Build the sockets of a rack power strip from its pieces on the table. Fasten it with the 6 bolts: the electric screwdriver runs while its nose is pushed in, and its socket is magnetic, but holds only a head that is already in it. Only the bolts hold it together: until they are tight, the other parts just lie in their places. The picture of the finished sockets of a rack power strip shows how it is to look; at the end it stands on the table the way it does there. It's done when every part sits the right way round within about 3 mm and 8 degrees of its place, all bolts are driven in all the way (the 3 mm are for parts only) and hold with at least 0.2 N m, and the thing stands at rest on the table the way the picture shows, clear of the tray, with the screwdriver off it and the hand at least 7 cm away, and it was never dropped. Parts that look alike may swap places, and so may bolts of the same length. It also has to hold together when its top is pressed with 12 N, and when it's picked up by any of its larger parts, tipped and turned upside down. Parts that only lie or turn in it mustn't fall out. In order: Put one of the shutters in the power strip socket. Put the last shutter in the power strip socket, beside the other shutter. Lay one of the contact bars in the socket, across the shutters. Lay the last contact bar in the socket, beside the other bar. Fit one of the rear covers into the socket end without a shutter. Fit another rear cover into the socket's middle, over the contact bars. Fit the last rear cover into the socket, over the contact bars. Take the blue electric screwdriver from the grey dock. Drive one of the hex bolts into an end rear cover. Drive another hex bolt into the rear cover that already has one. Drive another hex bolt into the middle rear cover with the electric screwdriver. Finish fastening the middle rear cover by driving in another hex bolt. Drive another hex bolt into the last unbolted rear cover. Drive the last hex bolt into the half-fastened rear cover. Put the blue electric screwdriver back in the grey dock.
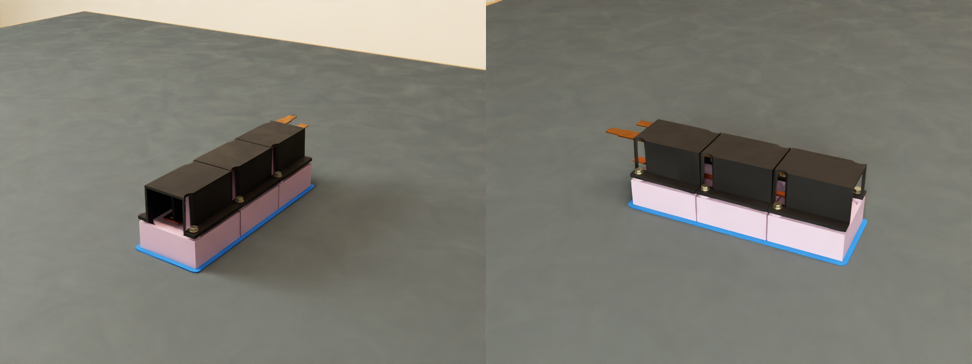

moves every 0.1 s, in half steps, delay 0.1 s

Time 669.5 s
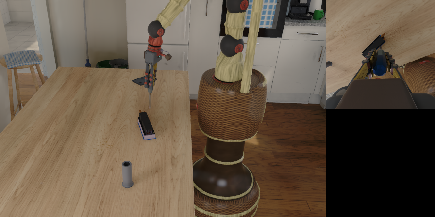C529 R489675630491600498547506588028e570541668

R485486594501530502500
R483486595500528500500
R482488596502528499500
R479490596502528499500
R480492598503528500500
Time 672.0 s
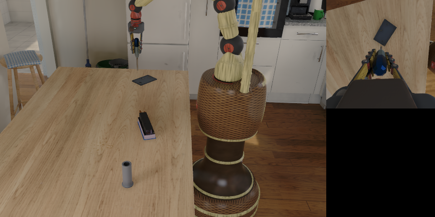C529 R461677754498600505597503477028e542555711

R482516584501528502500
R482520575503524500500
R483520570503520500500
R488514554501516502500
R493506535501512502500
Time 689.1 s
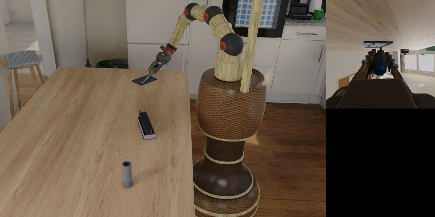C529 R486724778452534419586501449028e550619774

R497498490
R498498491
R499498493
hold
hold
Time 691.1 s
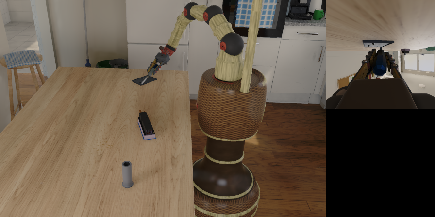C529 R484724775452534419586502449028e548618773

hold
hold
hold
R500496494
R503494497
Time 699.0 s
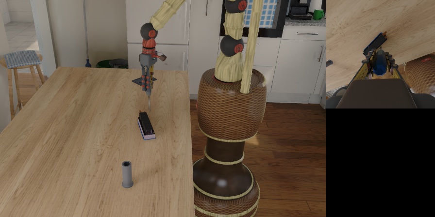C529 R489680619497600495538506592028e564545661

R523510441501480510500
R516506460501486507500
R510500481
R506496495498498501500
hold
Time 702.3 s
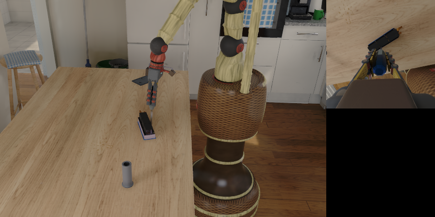C529 R493690608490599496525507597028e562549654

R501494502
hold
hold
hold
R503498503
R503500500
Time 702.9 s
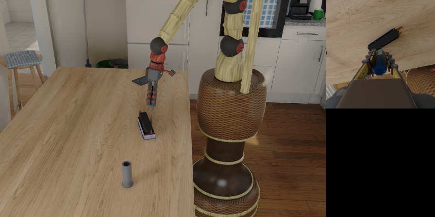C529 R493690608490599496525507597028e562549654

R503502500
R503502500
hold
R503494503
hold
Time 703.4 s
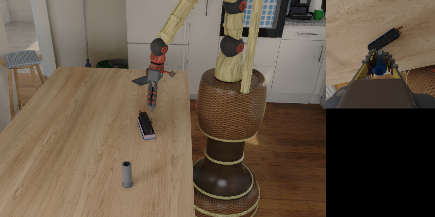C529 R493691608490599496525507597028e562549654

hold
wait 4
R501496502
R503498503
hold
R501498502
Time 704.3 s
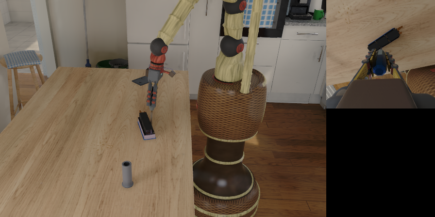C529 R493691608490599496524507597028e562549654

R502498499
R503498497
R506498498
R506498500
R505498503
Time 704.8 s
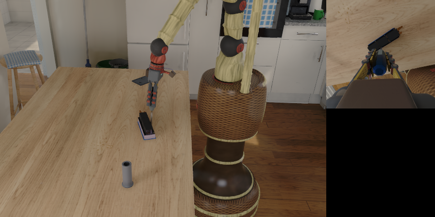C529 R493691607489599497525506597028e562549653

R504498505
R501498504
R497498503
R497498500
R500500497
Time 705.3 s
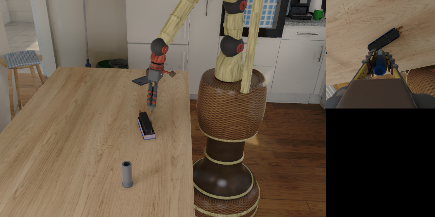C529 R493691607490599496525506597028e561549654

R505500496
R507498499
R508498504
R505500506
R501500507
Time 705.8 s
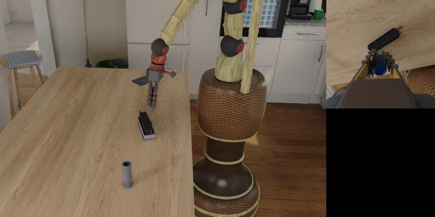C529 R493691607489599496524506597028e562549654

R495498504
R497500500
R502500499
R504500499
hold
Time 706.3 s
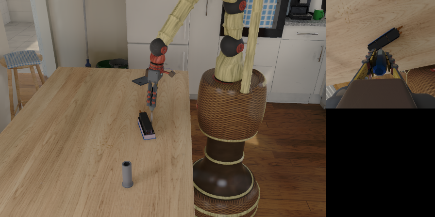C529 R493691607490599496525506597028e561549653

hold
hold
hold
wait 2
R504502502
hold
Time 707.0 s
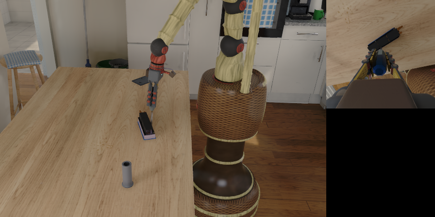C529 R493692607490599496525506597028e561549653

R503504503
R501504502
R501494502500500500500
hold
hold
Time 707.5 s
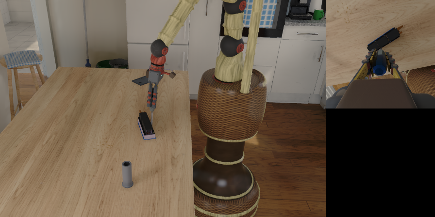C529 R493692607490599497524506597028e561549653

hold
hold
hold
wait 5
R503490503
R503484503
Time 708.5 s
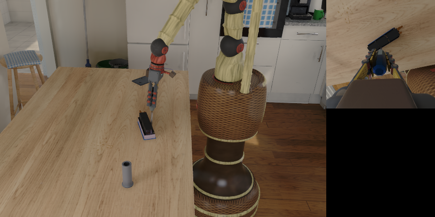C529 R493692607490599496525506597028e562549654

R504478505499500498500
R505474503
R504472502
R501470502
R498470501
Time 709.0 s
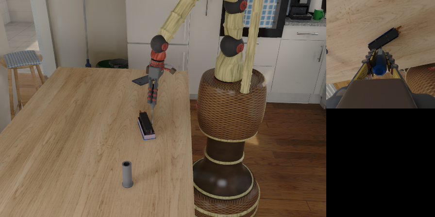C529 R493687608491599496525506597028e564547656

R498476501501500502500
R498484501
R498492501
R498494501
hold
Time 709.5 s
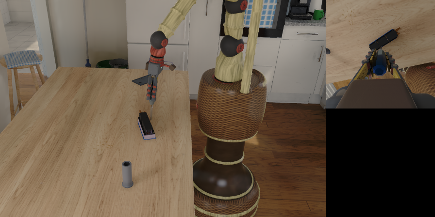C529 R492683607490599497524506597028e565546656

hold
hold
hold
hold
hold
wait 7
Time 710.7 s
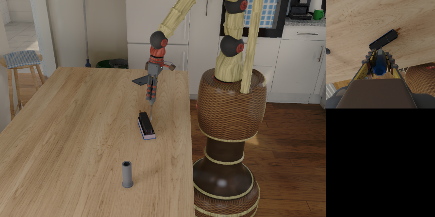C529 R492683607490599497524506597028e565546656

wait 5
R504498502
R507502502
R508508504
R505516503
R503522503
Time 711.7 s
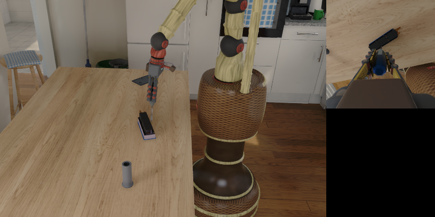C529 R493686608490599497524506597028e564547656

R501522502
R500514500
R501506502
R501500502
hold
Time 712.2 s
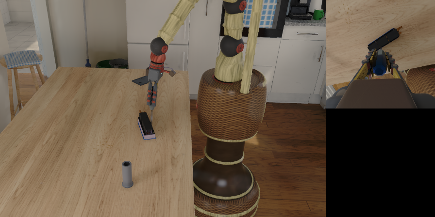C529 R493691607490599497524506597028e562549654

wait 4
R503496503
R504500502
R504502502
R504502502
hold
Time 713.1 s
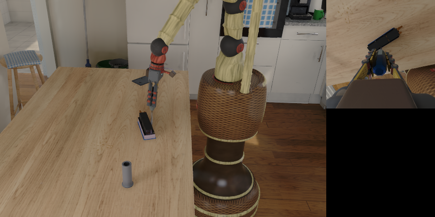C529 R493692607490599497524506597028e561549653

R503500500
hold
R503500500
R503500500
R501494502
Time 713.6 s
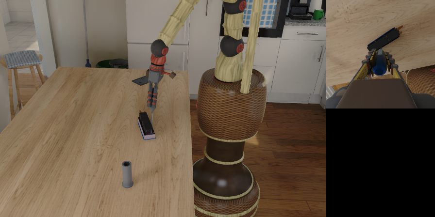C529 R493693607490599497525505597028e561550653

R503494503
hold
hold
hold
hold
hold
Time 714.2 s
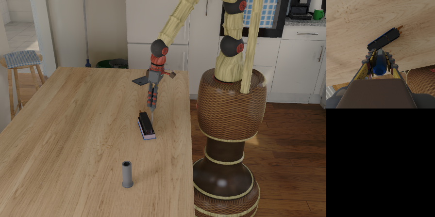C529 R493692607490599497524506597028e561550653

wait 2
R503496503
hold
R500496500
R502496499
R503496497
R506494500
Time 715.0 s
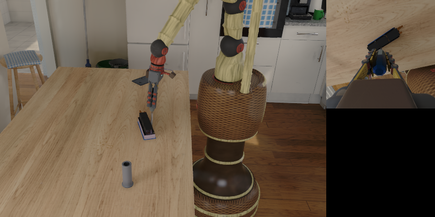C529 R493693607490599497525505597028e561550653

R507494502
R505494506
R501496507
R498496504
R496494501
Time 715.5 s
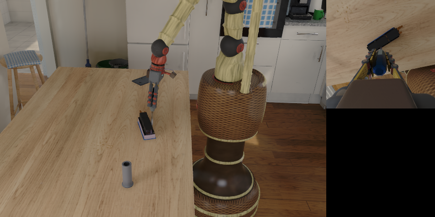C529 R493693608490599496524506597028e561550653

R499496498
R503496497
R507496499
R508496501
hold
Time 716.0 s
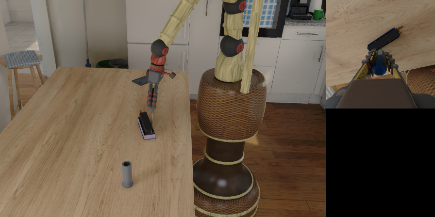C529 R493693607489599497524505597028e561550653

R500496503
hold
hold
hold
hold
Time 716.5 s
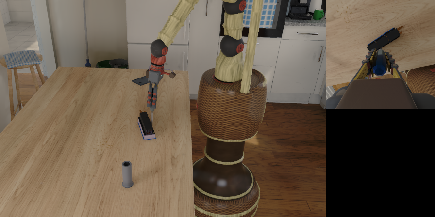C529 R493693607490599497524505597028e561550653

hold
hold
R501500502
R501502502
R503504503
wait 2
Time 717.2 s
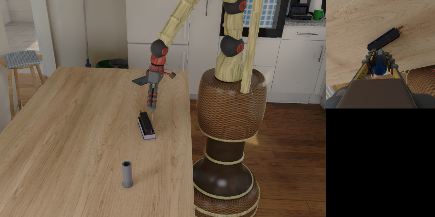C529 R493693607490599497524506597028e561550653

R501504502
hold
hold
R504502502
R504502502
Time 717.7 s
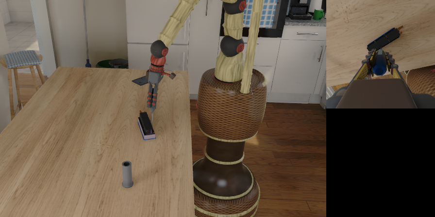C529 R493693607490599497525505597028e561550652

hold
hold
R501504502
hold
hold
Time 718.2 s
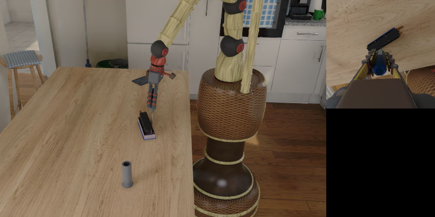C529 R493694607490599497525505597028e560550652

R504504502
hold
hold
hold
hold
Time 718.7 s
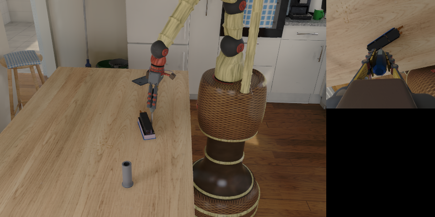C529 R493694607490599497525505597028e560550652

hold
R504504502
hold
hold
hold
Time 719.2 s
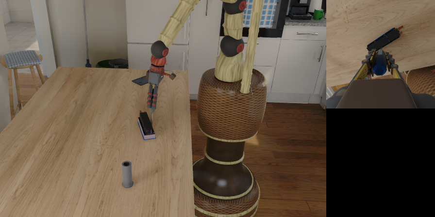C529 R493694607489599497525505597028e560550652

R503504503
hold
hold
hold
hold
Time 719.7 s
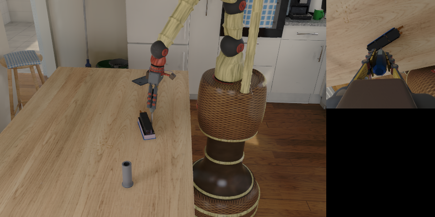C529 R493694607490599497525505597028e560551652

hold
hold
R503504500
hold
hold
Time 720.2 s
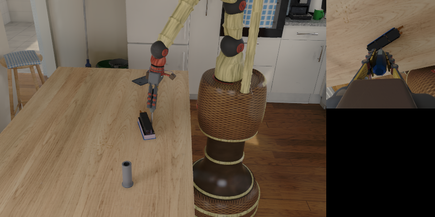C529 R493694607490599497525505597028e560551652

hold
hold
R504504502
hold
hold
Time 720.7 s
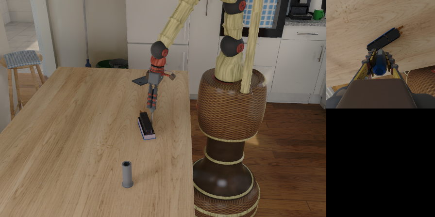C529 R493694607489599497525505597028e560551652

hold
hold
hold
R503504503
hold
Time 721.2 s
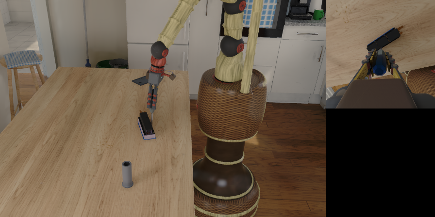C529 R493694607490599497525505597028e560551652

hold
hold
hold
hold
hold
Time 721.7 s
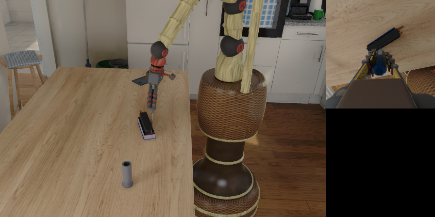C529 R493695607490599497524505597028e560551652

hold
R504502502498500501500
R507502502497500503500
R512500505496500508500
R519500507495500512500
R526500509493500519500
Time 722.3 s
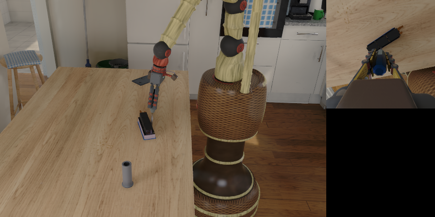C529 R495694608483599496524508597028e564549654

R533500511492500522500
R537498510492500525500
R542500509492500525500
R542494509491498521500
R535486507492498512500
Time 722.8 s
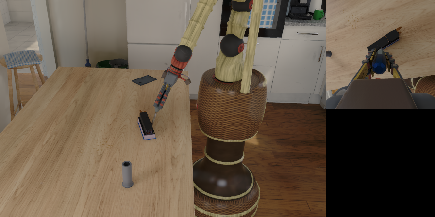C529 R503695610458590490520520596028e581553664

R524474503495498504500
R507472502
R494466500502500493500
R483464499504502486500
R466466497508502478500
